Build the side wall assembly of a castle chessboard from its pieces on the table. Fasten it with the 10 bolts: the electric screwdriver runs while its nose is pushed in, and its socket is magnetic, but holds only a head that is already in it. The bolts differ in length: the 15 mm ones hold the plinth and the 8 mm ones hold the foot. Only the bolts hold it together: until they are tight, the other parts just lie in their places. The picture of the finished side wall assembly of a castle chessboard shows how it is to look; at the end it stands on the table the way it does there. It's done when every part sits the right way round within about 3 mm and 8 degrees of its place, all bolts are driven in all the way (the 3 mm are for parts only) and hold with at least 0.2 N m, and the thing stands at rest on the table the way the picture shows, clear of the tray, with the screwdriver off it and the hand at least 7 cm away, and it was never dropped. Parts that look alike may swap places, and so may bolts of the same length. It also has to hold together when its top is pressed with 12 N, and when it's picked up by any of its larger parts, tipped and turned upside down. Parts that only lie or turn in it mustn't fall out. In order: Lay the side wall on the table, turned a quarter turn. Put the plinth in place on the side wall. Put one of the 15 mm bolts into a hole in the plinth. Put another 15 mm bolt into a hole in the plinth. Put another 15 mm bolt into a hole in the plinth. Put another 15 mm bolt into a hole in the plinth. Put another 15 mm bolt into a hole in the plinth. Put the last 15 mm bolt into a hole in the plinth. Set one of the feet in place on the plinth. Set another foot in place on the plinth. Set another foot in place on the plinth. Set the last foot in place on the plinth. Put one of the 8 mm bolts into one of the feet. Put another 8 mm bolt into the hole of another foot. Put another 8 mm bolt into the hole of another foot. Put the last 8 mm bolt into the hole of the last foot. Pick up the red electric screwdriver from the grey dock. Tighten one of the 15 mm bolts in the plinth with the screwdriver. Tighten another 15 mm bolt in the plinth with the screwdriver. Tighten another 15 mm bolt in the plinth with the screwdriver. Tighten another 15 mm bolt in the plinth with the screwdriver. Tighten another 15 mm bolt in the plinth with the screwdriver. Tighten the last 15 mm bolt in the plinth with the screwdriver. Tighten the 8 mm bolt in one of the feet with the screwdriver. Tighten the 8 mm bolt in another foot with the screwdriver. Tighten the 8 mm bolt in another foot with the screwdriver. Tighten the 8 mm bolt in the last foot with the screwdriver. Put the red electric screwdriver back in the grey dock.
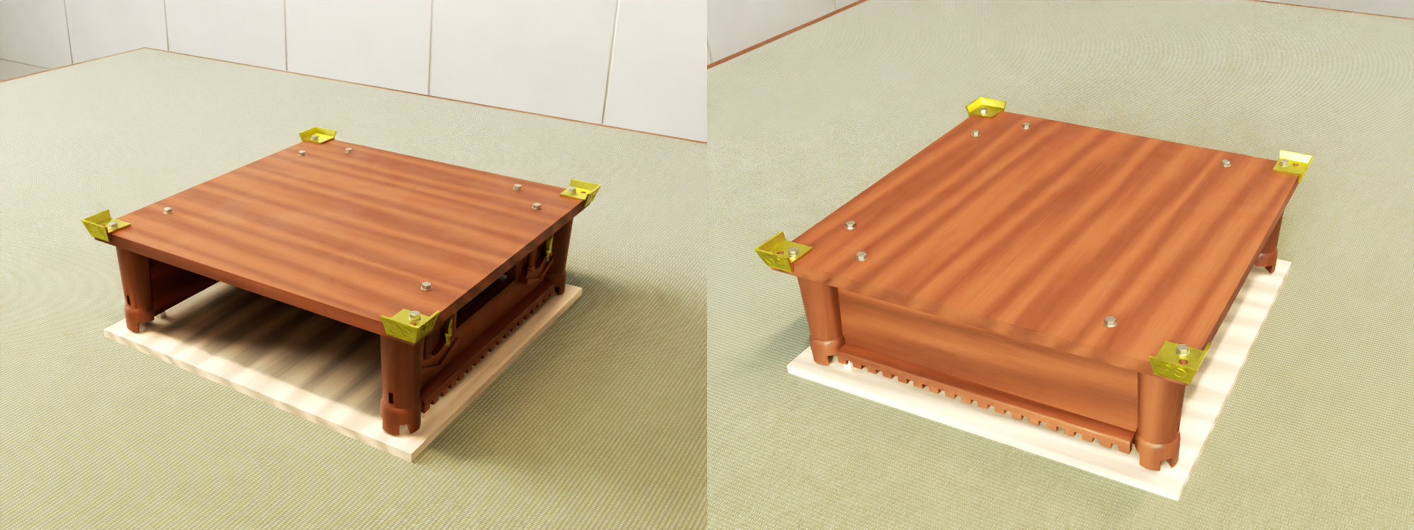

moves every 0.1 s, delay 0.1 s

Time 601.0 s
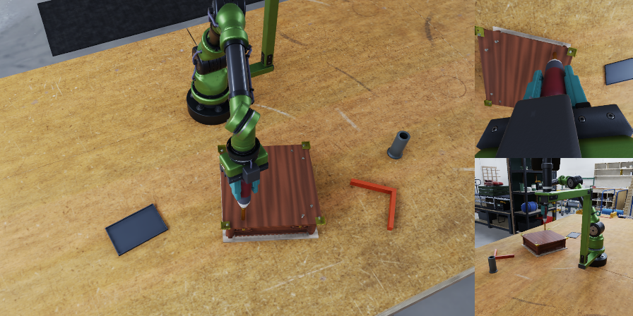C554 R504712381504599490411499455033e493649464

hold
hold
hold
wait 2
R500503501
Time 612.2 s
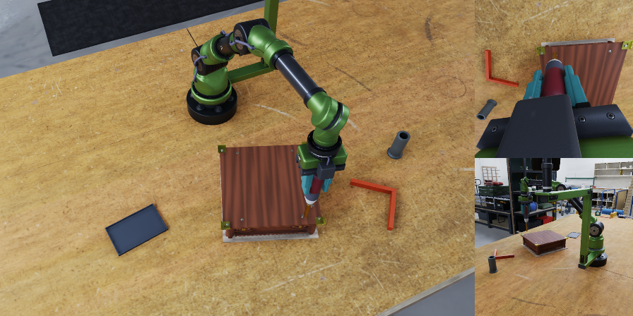C554 R544708381502599490402500482033e508660455

R500503503
R500505505
R499505505
R499504504
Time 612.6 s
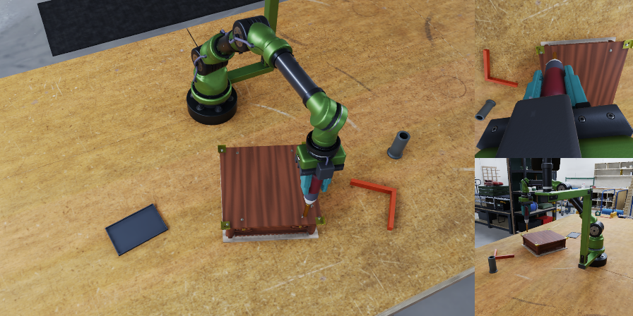C554 R544709382502599490402500482033e507658457

R500503502
R500502501
R499502500
hold
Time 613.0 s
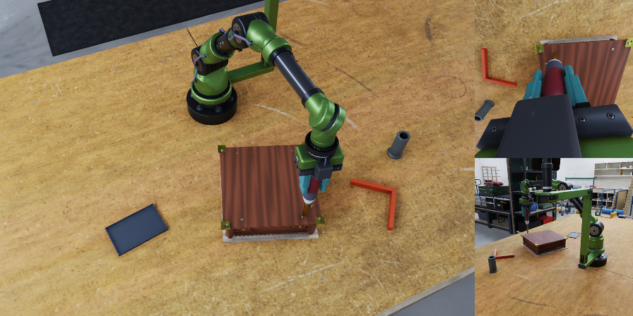C554 R544711383502599490402500482033e507657458

R499501500
R500501500
R500502500
R500503500
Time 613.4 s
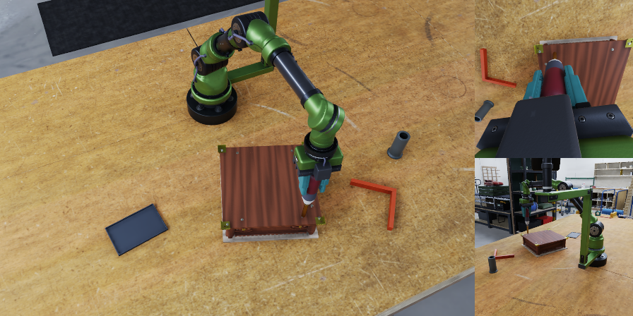C554 R543712383502599490402500482033e506657458

hold
R500503501
hold
hold
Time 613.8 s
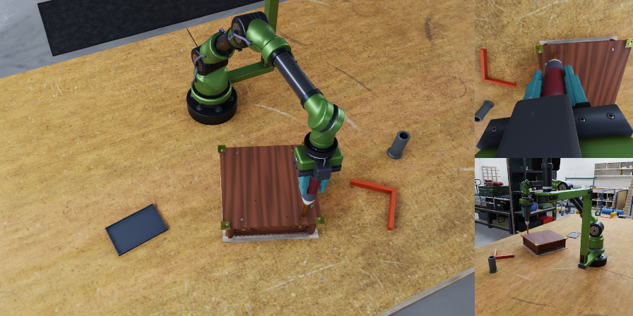C554 R543712383502599490402500482033e506657458

hold
hold
hold
R500503500
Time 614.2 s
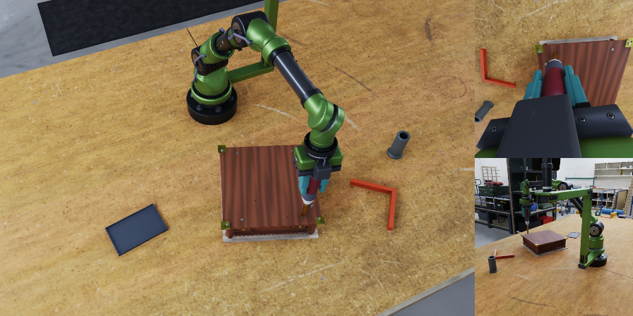C554 R543712383501599489402500482033e506657458

R500504500
R500505500
hold
R500505501
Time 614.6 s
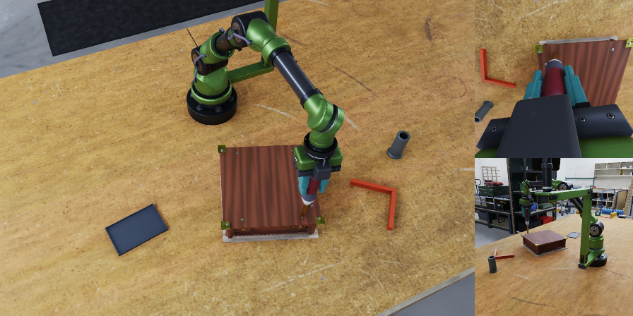C554 R543712383502599489402500482033e506657458

hold
hold
hold
R500505500
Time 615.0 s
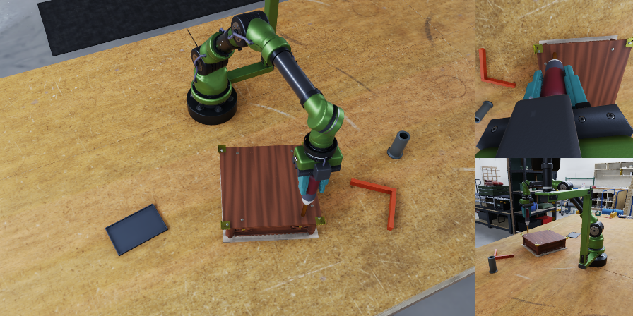C554 R543713383501599489402499482033e506657459

hold
R500505500
hold
hold
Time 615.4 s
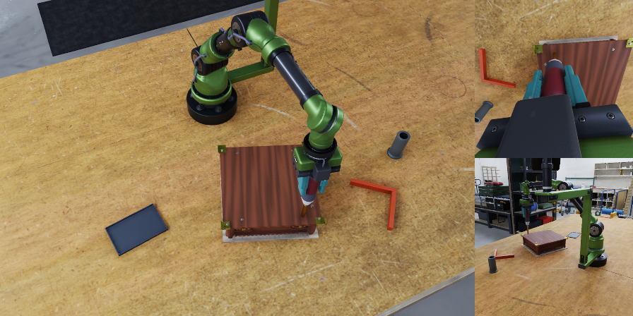C554 R543713383502599490402500482033e506657458

hold
R500505500
hold
hold
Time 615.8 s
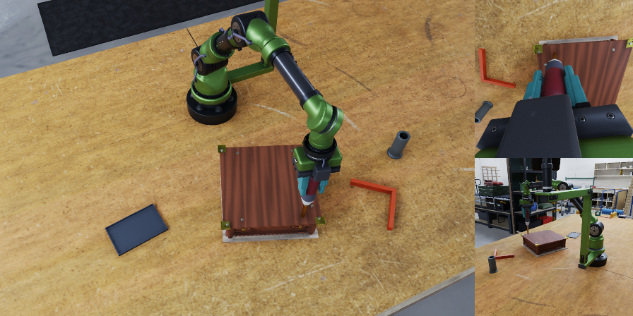C554 R543713383502599490402500482033e506657458

R500505500
hold
hold
hold
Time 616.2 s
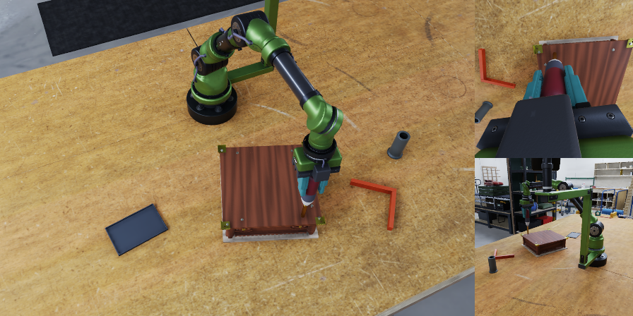C554 R543714383502599490402500482033e506657458

R500505500
hold
hold
R500505500
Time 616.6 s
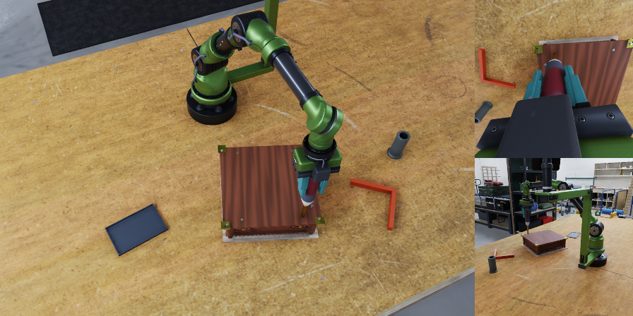C554 R543714383502599490402500482033e506657459

hold
hold
R501505500
hold
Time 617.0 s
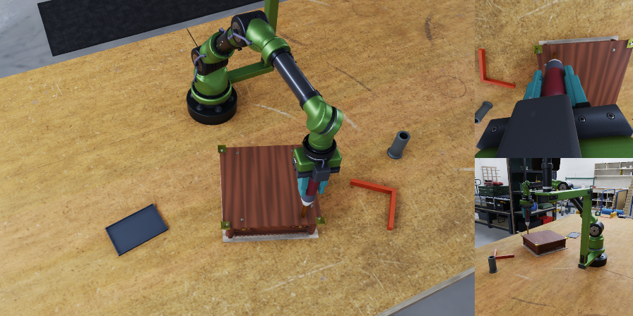C554 R543714383502599490402500482033e506657459

hold
R500505500
hold
hold
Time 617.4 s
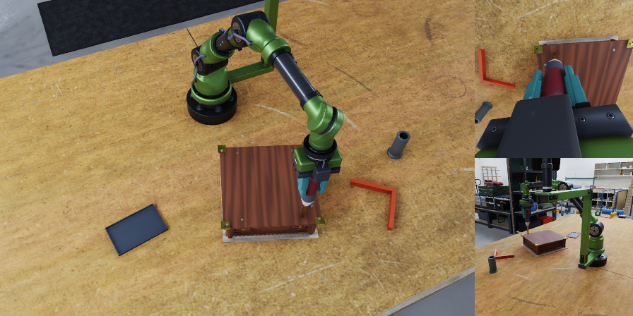C554 R543714383501599490402499482033e506657458

hold
hold
hold
hold
